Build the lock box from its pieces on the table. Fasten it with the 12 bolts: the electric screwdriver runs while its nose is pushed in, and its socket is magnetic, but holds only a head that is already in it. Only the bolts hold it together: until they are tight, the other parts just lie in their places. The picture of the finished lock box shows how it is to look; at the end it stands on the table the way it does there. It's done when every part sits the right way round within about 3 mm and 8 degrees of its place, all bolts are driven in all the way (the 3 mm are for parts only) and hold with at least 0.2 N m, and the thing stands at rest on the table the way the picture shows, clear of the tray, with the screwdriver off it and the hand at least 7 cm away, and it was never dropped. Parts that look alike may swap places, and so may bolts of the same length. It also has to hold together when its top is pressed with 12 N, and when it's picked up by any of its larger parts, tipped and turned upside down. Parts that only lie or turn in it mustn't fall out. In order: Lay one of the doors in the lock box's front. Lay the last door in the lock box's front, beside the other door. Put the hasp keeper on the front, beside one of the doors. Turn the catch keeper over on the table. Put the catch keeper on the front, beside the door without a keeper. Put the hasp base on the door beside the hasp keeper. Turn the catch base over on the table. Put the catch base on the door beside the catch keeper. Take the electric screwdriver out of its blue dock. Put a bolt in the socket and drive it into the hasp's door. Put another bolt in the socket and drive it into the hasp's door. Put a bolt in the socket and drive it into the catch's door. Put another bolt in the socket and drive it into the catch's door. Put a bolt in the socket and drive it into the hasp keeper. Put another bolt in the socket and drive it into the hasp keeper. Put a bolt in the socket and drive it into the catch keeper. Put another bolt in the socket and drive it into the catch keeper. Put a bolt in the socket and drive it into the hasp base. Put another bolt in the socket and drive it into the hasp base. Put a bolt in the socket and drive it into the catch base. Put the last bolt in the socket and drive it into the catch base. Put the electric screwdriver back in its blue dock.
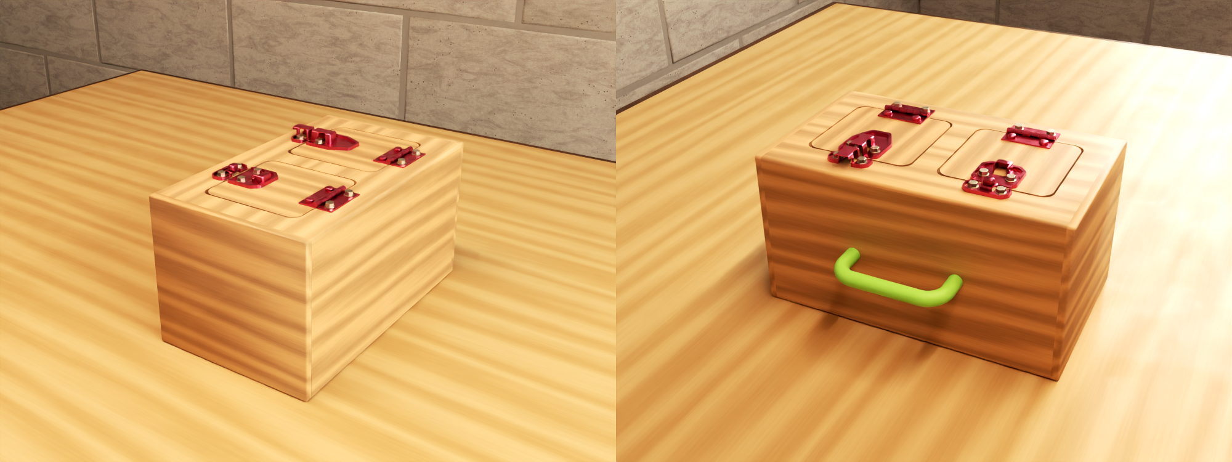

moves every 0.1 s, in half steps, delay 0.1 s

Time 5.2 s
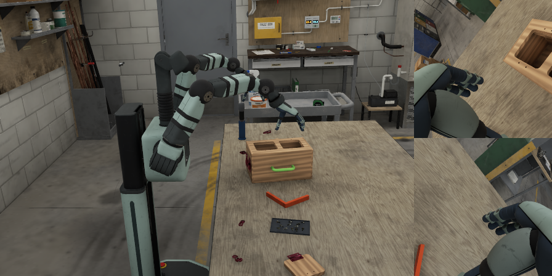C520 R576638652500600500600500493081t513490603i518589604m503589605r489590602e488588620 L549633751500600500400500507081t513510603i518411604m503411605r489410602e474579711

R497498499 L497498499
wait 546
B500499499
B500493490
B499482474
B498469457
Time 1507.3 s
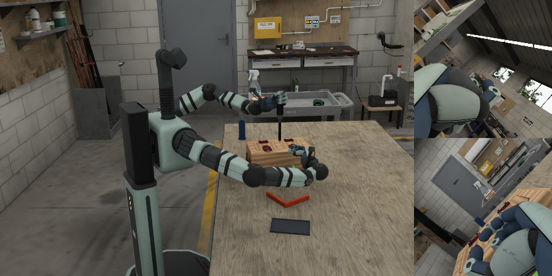C520 R584668671418489557557503582000t515530589i516549590m505537561r492534554e534666608 L571611674507469405404522486000t533446586i516470564m504472561r492474555e493620759

R556496435473532463500t500505498m500500497 L467526564502478499500
R546494430469534464500t500496502i499503502m500500502r500500503 L468526561500478500500i501494479
R530492431471530470500i499505503m500500502 L472524554501482502500
R515494438473526477500e487456479 L477520544500486500500
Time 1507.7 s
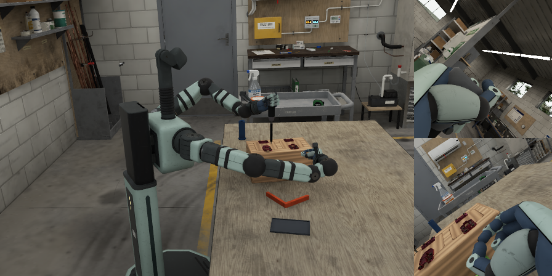C520 R595669657435521573575502566000t515531589i515549591m505537560r492534555e533654604 L565617687522470407407521471000t533446586i517470564m504472561r492474555e488617770

R507494445474524479500m500500502 L480518536502488499500
R505494446475522481500 L484516528500490500500
R501494445478520484500 L486510522500494500500
R497496448478520486500 L486510515500496500500
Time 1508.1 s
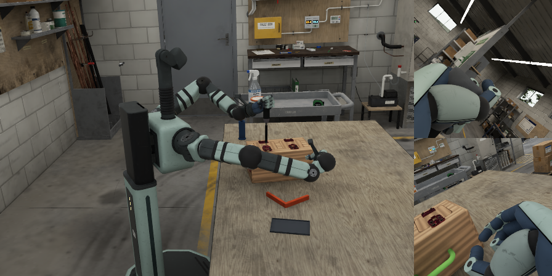C520 R597668645452542577585501553003t515529590i515551592m505537562r492534556e530644601 L563621693529470409409521464000t533446586i517470564m504472561r492474555e486617774

R495498449477520487500 L489508512502496499500
R495498449475520487500 L492506509
R494498449475520489500 L495504504500498500500
R494498451473520490500 L494504502
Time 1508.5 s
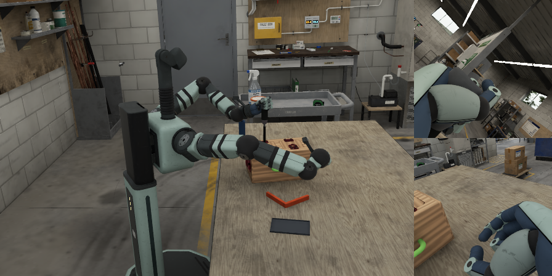C520 R598668634468559574592501539003t515529590i515551592m505537562r492534556e528633602 L562623695531470410410522462000t533446586i517470564m504472561r492474555e486617775

R489504453472520491500e487424525
R483510455472522491500e479414532
R480514454470524491500 L496498501
R471524459463526491500
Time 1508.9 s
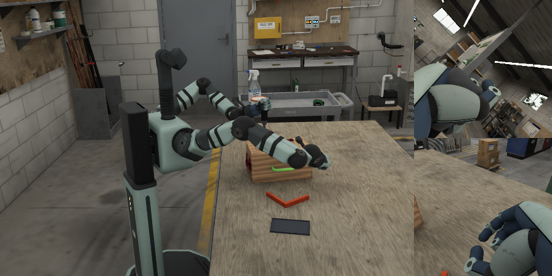C520 R596671624484575564597500524003t515529590i515551592m505537562r492534556e524615609 L561623695531469410410521462000t533446586i517470564m504472561r492474555e486618775

R458540468457532491500
R448546477454534494500
R446544484457530498500 Lm501490485
R454538490466524499500
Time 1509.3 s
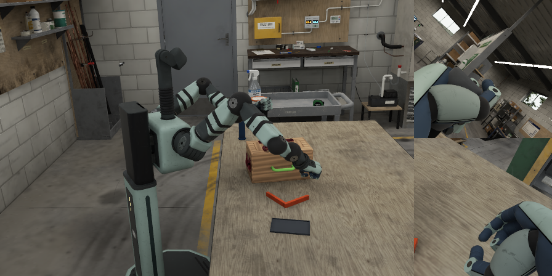C520 R588680618500592540600500501003t515529590i515551592m505537562r492534556e523600632 L561623695531469410410521462000t533446586i517470564m505472561r492474555e486618775

R466528492477516501500
R480516496488508502500
R489506499
hold
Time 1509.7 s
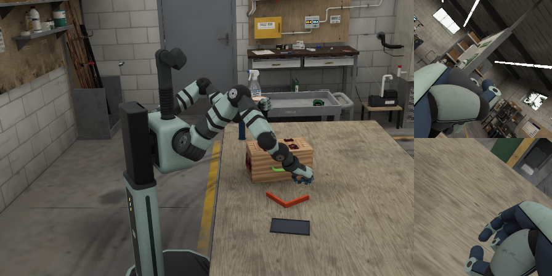C520 R583685616502596529600500493003t515529590i515551592m505537562r492534556e524598640 L562623695531470410410521462000t533446586i517470564m505472561r492474555e486618775

Li500493479
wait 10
Lm500490484
hold
hold
hold
hold
hold
hold
Li501494479
hold
L497498503
L497502503
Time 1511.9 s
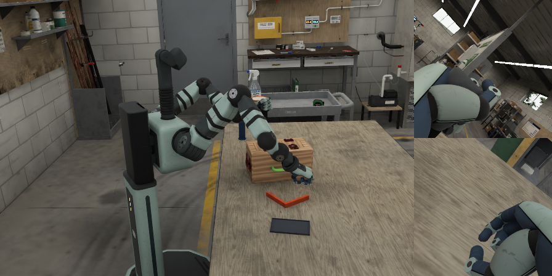C520 R583685616502596529600500493003t515529590i515551592m505537562r492534556e524598640 L562623695531470410410521462000t533446586i517470564m504472560r492474555e486618775

L497506503
L498506501
L498506501
hold
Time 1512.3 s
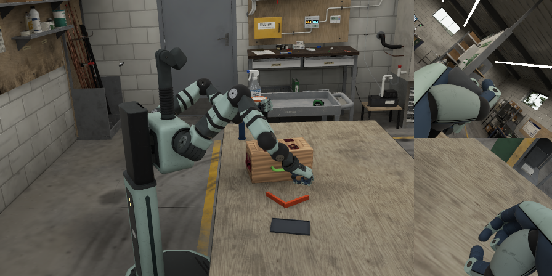C520 R583685616502596529600500493003t515529590i515551592m505537562r492534556e524598640 L562625695531470410410521462000t533446586i517470564m504472560r492474555e487619775

L496500501
hold
hold
Lr500490486
Lm501490484
hold
Lt495490494
hold
hold
hold
hold
hold
Lt496490494r501489487
L496498501
hold
hold
Li500493479
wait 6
L496500501
L498502501
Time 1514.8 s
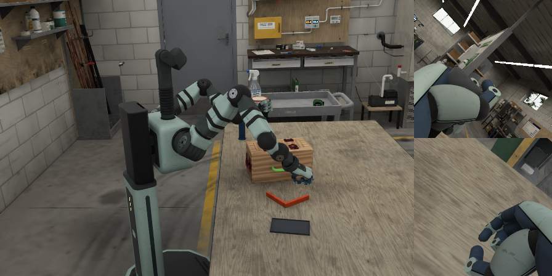C520 R583685616502596529600500493003t515529590i515551592m505537562r492534556e524598640 L562626695531470410410521462000t532446586i516470564m505472561r492474555e487619775

L498504501
hold
L496502499m500490485
L497504499t497490494
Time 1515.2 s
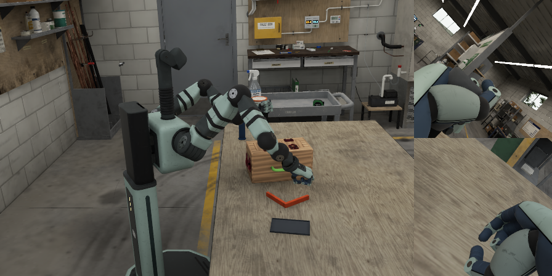C520 R583685616502596529600500493003t515529590i515551592m505537562r492534556e524598640 L562626695531470410410521462000t532446586i516470564m505472561r492474555e488620775

hold
hold
Lt496490494
Li501494479
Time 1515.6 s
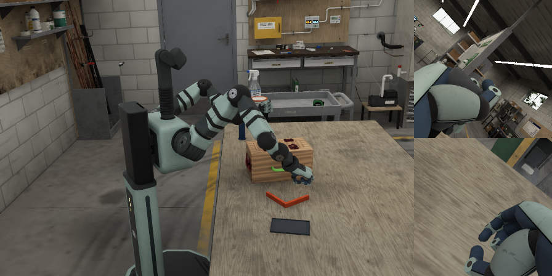C520 R583685616502596529600500493003t515529590i515551592m505537562r492534556e524598640 L562626695531470410410522462000t533447586i516470564m504472561r492474555e488620775

hold
hold
hold
L496496501
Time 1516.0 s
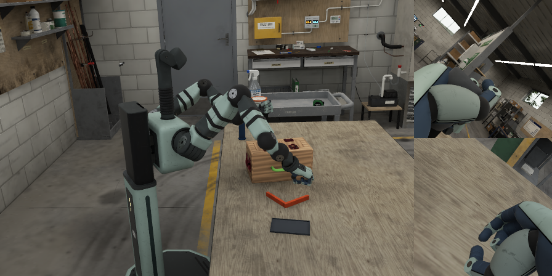C520 R583685616502596529600500493003t515529590i515551592m505537562r492534556e524598640 L562627695531470410410521462000t533447586i517470564m504472561r492474555e488620775

L494494502m501490485
L494492502
L496492501
L496492501
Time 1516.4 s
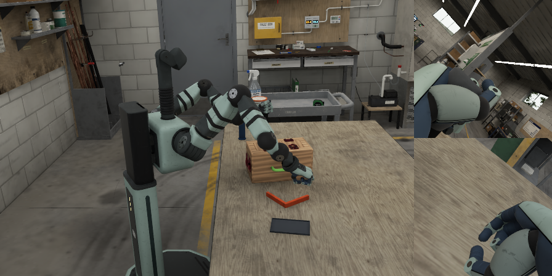C520 R583685616502596529600500493003t515529590i515551592m505537562r492534556e524598640 L562627695531470410410521462000t533447586i517470564m505472561r492474555e488620775

Lt495490494
hold
L496496501
hold
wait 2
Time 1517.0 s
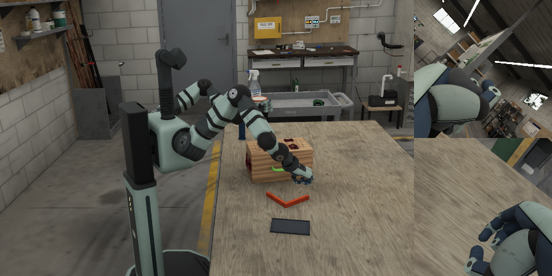C520 R583685616502596529600500493003t515529590i515551592m505537562r492534556e524598640 L562626695531470410410521462000t533446586i516470564m504472560r492474555e487620775

hold
hold
hold
hold
Lt496490494
hold
hold
hold
Li500493479
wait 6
Lm500490484
hold
hold
hold
L496498499
L496500499r501489488
L496502499
L496502501
L496502501
hold
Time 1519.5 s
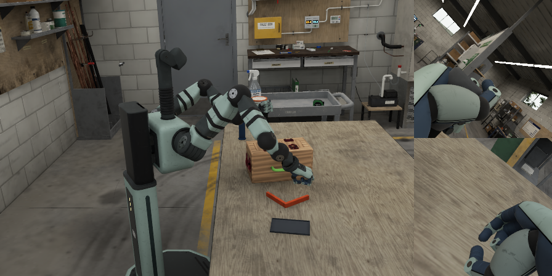C520 R583685616502596529600500493003t515529590i515551592m505537562r492534556e524598640 L562626695531470410410521462000t533446586i516470564m504472561r492473555e488620775

L498502501i501494479
hold
hold
hold
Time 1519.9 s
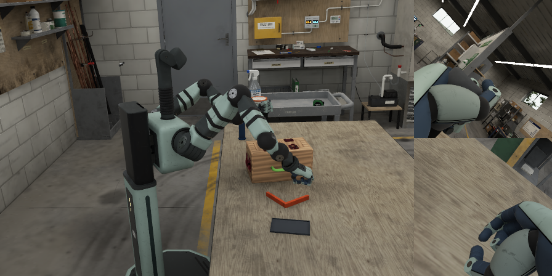C520 R583685616502596529600500493003t515529590i515551592m505537562r492534556e524598640 L562626695531470410410522462000t533446586i517470564m504472561r492473555e488620775

Lr501490487
hold
hold
L496496501
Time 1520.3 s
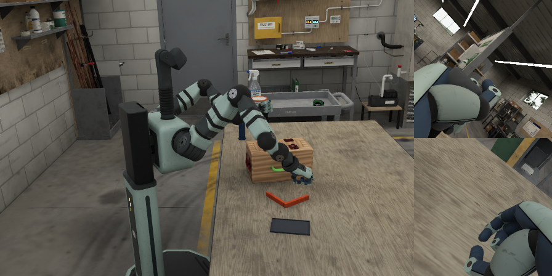C520 R583685616502596529600500493003t515529590i515551592m505537562r492534556e524598640 L562627695531470410410521462000t533446586i517470564m504472560r492474555e488620775

L496492501
L496490501
L496490501
L496492501
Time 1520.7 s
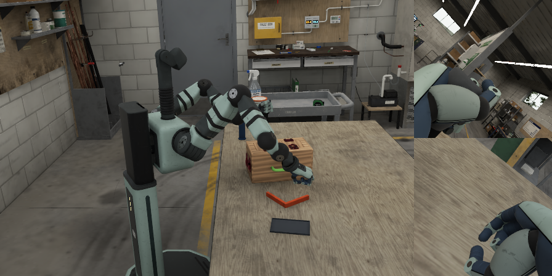C520 R583685616502596529600500493003t515529590i515551592m505537562r492534556e524598640 L562626695531470410410521462000t533446586i517470564m504472560r492474555e487620775

Lm501490485
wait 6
Lr500490486
hold
hold
hold
Li500493479
hold
hold
hold
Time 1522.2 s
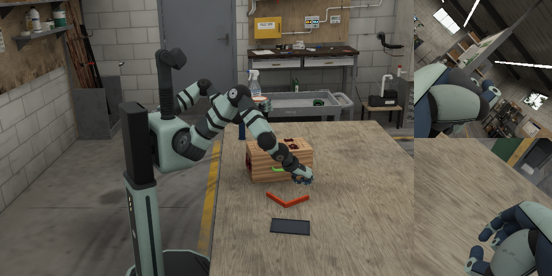C520 R583685616502596529600500493003t515529590i515551592m505537562r492534556e524598640 L562626695531470410410521462000t533446586i516470564m504472560r492474555e487620775

hold
hold
hold
Lm500490484
hold
Lr501489487
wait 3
L494498502
L494500502
hold
L496502501i501494479
L498504501
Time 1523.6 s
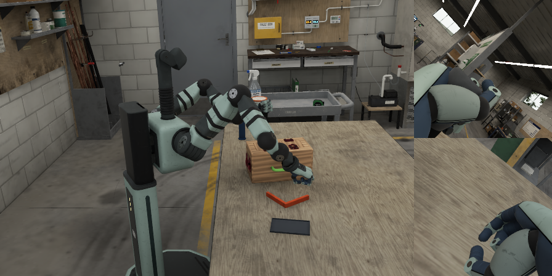C520 R583685616502596529600500493003t515529590i515551592m505537562r492534556e524598640 L562626696531469410410521462000t533446586i516470564m504472560r492474555e487620775

Lm501490484
L496500499
hold
hold
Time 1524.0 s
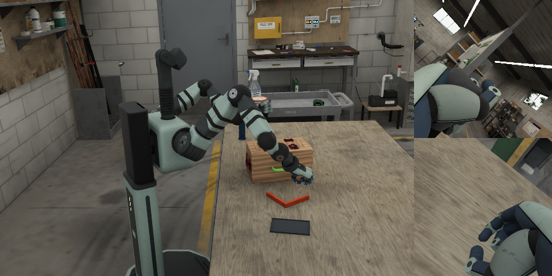C520 R583685616502596529600500493003t515529590i515551592m505537562r492534556e524598640 L562627695531470410410521462000t533446586i517470564m505472560r492474555e488620775

L496498501
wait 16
Lt497490494
hold
hold
Lt496490494
Lm500490485
hold
Li500493479
hold
L498500501
L498502501t495490494
L497504499
L496504499
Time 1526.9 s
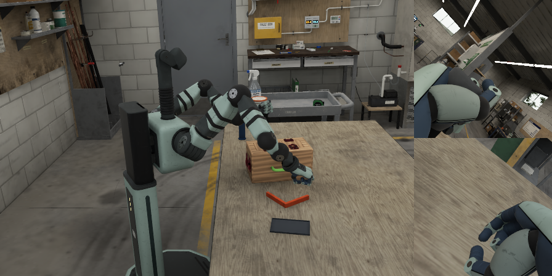C520 R583685616502596529600500493003t515529590i515551592m505537562r492534556e524598640 L562627695531470410410521462000t533447586i516470564m504472561r492474555e488621775

L497506499
L497510499
L499510498
L499510498m501490485
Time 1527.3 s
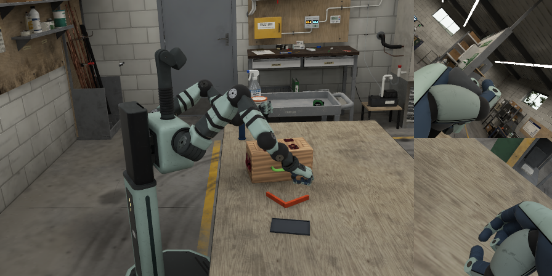C520 R583685616502596529600500493003t515529590i515551592m505537562r492534556e524598640 L562628695531470410410522462000t533446586i516470564m504472561r492474555e488621774

L497510499
L497510499500500500500
hold
hold
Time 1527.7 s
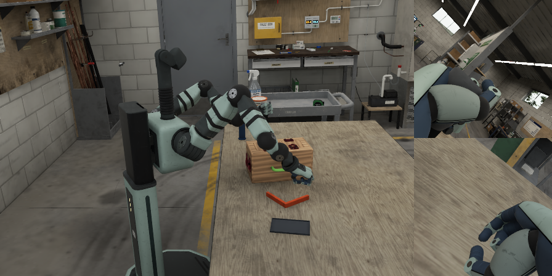C520 R583685616502596529600500493003t515529590i515551592m505537562r492534556e524598640 L562629695531471410410522462000t533446586i516470564m505472561r492474555e488621774

hold
L498508501
hold
L501510502i501494479
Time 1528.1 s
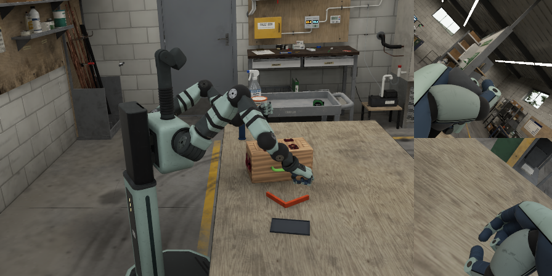C520 R583685616502596529600500493003t515529590i515551592m505537562r492534556e524598640 L562629695531471410410522462000t533446586i516470564m505472561r492474555e488621774

hold
L498510501
hold
L498512501
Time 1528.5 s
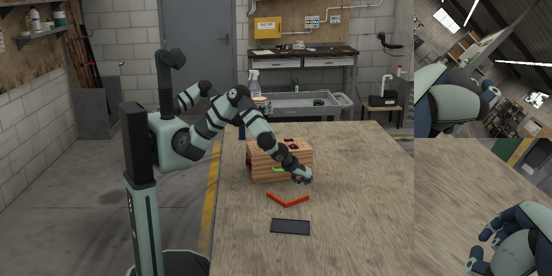C520 R583685616502596529600500493003t515529590i515551592m505537562r492534556e524598640 L562629695531471410410522462000t533446586i517470564m505472561r492474555e488621774

hold
L498498501500500500500
Lt496490494
Lm500490484
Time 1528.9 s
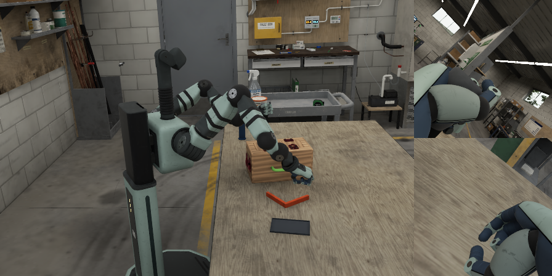C520 R583685616502596529600500493003t515529590i515551592m505537562r492534556e524599640 L562628695531472409410522462000t533446586i517470564m505472561r492474555e488620774

hold
hold
hold
hold
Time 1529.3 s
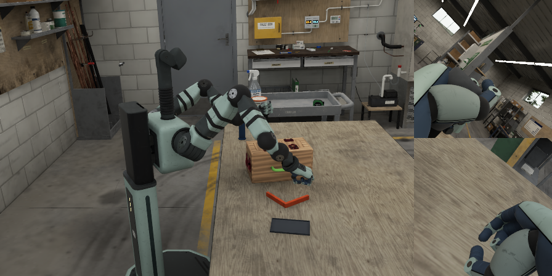C520 R583685616502596529600500493003t515529590i515551592m505537562r492534556e524598640 L562628695531471409410522462000t533446586i517470564m505472560r492474555e488620774

hold
L498504501498500501500
L499504503496500501500
hold
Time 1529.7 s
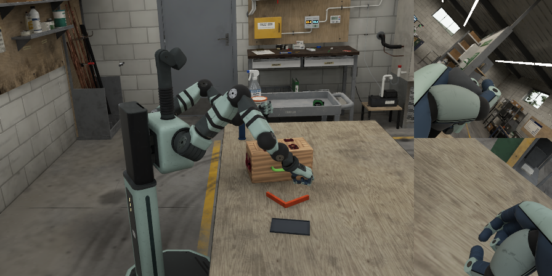C520 R583685616502596529600500493003t515529590i515551592m505537562r492534556e524598640 L562628695531471410410522462000t533446586i517470564m505472560r492474555e488620774

L499504503497500499500
L498502501497500499500
L498502501
L498500501i500493479
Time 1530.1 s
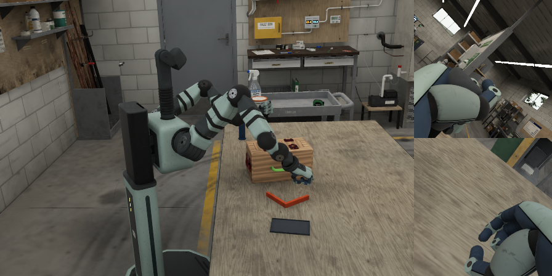C520 R583685616502596529600500493003t515529590i515551592m505537562r492534556e524598640 L562628695531470410410521462000t533446586i517470564m505472560r492474555e488621774

L498500501
L498500501
hold
L498500501497500499500
